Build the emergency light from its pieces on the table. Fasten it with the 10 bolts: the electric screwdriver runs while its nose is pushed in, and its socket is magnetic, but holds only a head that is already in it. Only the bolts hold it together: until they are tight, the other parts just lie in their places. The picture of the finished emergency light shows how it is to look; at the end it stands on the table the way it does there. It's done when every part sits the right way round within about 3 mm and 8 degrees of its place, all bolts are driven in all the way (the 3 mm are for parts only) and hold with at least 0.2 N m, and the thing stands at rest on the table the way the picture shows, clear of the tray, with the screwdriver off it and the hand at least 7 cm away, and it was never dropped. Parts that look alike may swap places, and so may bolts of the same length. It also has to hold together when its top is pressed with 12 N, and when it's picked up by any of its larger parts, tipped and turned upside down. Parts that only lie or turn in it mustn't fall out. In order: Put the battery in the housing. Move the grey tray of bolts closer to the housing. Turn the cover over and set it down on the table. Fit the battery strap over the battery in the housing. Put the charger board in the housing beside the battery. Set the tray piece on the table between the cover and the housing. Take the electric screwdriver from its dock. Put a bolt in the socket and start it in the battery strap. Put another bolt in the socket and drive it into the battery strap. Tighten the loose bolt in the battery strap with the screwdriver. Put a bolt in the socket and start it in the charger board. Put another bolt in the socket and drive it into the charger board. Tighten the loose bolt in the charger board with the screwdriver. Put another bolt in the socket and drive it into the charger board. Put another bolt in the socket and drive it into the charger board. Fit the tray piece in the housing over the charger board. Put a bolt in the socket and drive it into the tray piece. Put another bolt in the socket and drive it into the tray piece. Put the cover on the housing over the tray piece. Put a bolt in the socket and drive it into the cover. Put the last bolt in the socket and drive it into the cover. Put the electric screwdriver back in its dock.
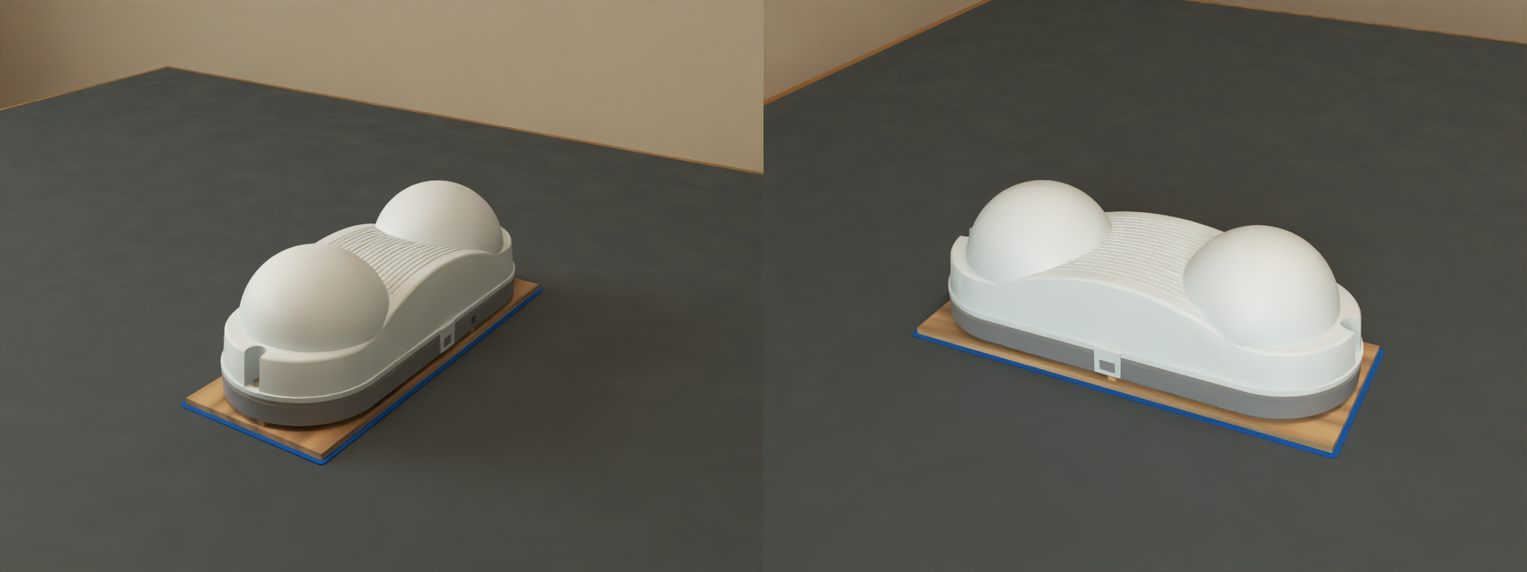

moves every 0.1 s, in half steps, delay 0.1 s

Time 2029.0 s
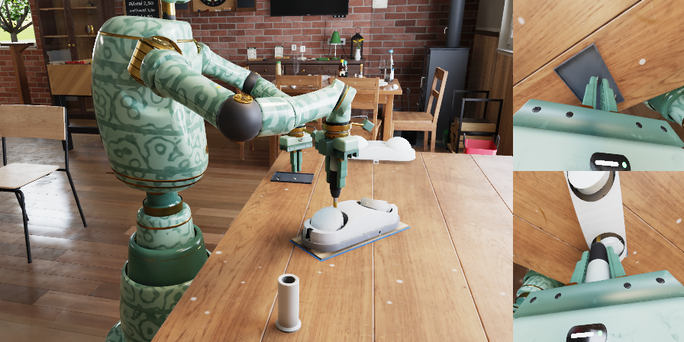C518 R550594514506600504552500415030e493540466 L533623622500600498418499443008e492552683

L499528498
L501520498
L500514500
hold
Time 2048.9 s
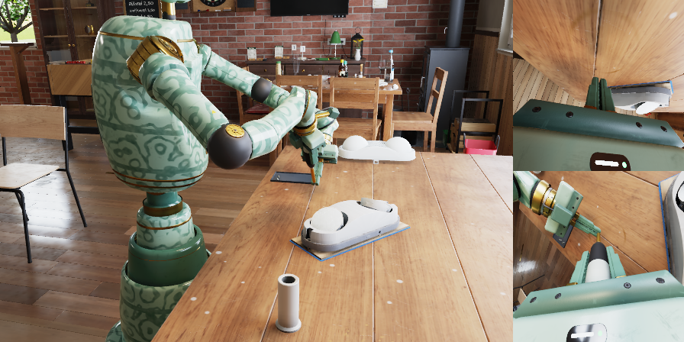C518 R538590558521581554549539422030e487556470 L543617577480573435596500471001e503555656

R499498502506532522500
R499498502508532523500
R500498500509532521500
R498498499507532521500
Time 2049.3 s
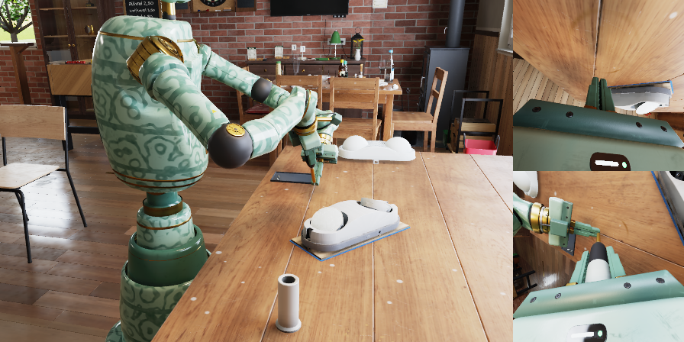C518 R538590558521582553522549416030e487556470 L544617576480573435596500471002e503555656

R498498501506526516500
R498498501503508505500
R499498502501496498500
R500498500499494498500
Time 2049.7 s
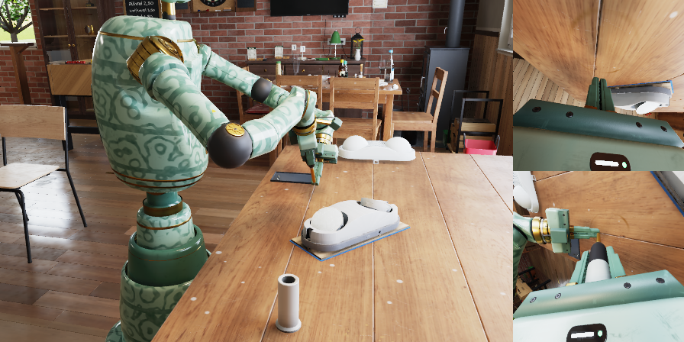C518 R538590558521582553507552415030e487555469 L543617576480573435596500471001e503555656

hold
hold
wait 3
R498498501
hold
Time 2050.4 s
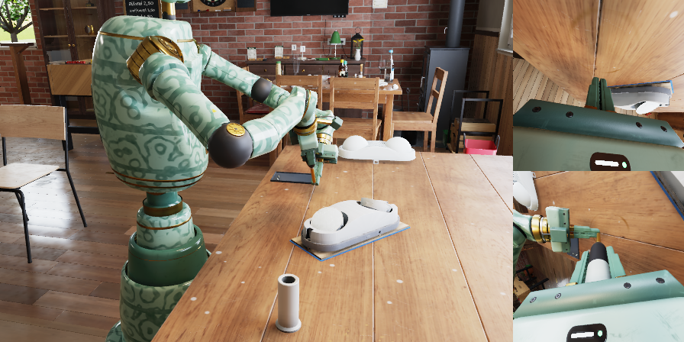C518 R538590558521582553509552415030e487555470 L543617576480573434596500471001e503555656

hold
hold
hold
hold
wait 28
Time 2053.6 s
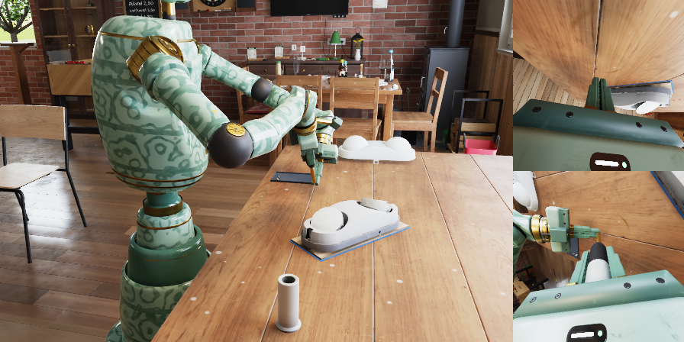C518 R538590558521583552509552415030e487555470 L543617576480573434596500471001e503555656

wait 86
R498498499
hold
hold
hold
hold
L500500500500500500514
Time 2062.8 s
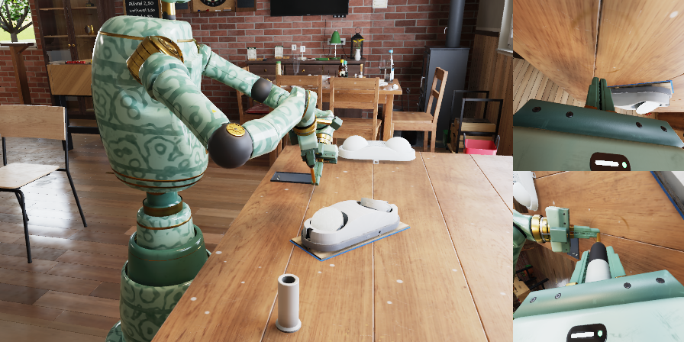C518 R538590558521582553509552415030e487555470 L543617576480573434596500471001e503555656

L500500500500500500509
R500498500
hold
hold
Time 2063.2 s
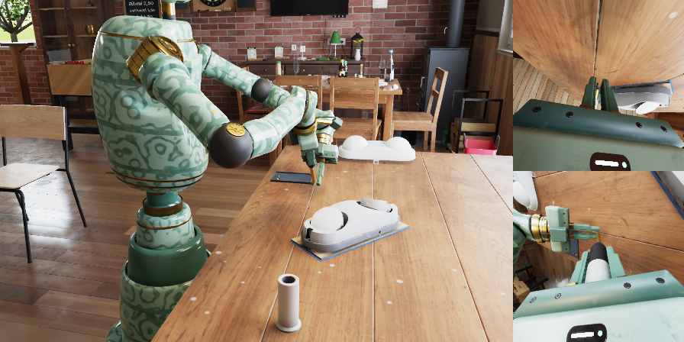C518 R538591558521583553509552415030e487555470 L544617576480573434596500471010e503555656

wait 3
R498496499
R497492497
R496486493
R496480486
R497472482 L498498501
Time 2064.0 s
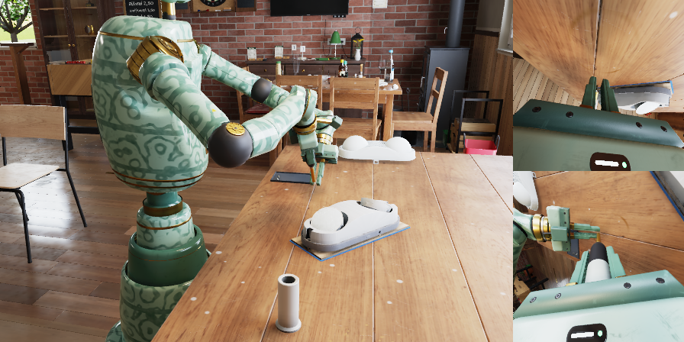C518 R537589557521583553509552415030e487554468 L544617576480573434596500471010e503555656

R503460480496496501500 L498494506
R515450475491492502500 L501488511
R531448471485488502500 L501484517501506498500
R543456464479484502500 L498484522500514494500
